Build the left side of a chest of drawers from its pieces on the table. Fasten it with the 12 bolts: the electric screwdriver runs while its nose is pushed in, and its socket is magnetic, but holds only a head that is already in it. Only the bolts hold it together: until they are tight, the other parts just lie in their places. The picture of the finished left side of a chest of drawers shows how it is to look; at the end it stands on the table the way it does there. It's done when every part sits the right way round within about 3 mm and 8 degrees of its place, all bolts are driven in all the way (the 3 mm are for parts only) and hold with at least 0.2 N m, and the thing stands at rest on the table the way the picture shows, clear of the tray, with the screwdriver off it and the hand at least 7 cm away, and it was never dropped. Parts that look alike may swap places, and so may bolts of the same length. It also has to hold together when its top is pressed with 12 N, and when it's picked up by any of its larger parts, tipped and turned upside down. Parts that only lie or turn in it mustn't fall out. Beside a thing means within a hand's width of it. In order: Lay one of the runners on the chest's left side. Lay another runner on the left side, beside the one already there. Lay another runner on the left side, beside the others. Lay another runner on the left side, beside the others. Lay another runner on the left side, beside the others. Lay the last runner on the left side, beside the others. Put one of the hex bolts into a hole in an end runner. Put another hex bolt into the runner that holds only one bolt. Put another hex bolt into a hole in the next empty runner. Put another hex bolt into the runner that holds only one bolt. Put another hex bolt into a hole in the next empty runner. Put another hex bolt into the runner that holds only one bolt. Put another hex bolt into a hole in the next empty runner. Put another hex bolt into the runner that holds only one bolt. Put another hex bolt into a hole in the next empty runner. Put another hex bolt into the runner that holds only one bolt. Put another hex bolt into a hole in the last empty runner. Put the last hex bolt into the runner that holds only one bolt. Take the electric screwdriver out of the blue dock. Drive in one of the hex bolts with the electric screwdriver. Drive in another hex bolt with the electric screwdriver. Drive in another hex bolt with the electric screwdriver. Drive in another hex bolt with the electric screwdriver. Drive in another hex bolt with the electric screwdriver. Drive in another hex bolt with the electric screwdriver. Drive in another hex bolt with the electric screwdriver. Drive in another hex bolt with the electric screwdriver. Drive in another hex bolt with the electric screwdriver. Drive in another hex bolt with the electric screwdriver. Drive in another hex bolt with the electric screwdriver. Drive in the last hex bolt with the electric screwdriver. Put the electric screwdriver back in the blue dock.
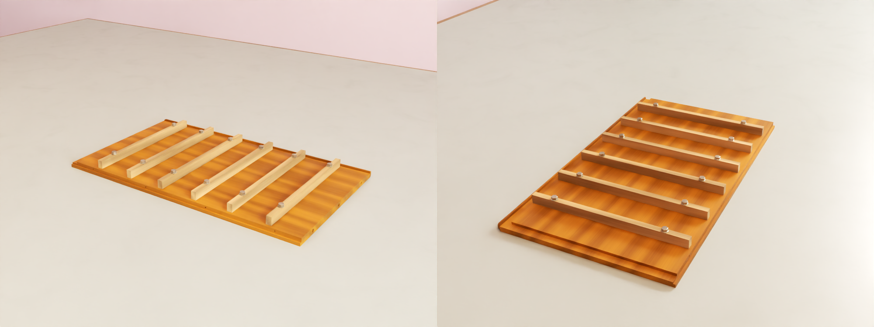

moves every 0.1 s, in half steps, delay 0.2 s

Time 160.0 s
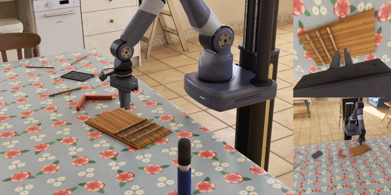C523 R471671628500600500430500572016e515545653

B518442500
B519438500
B519435500
B519435500
B519435499
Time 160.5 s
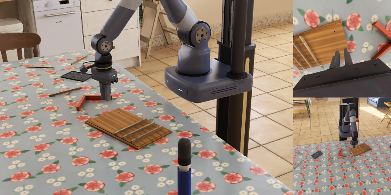C523 R449671651500600500430500572016e494545675

B519436499
B519439500
B517444500
B515449500
B513456500
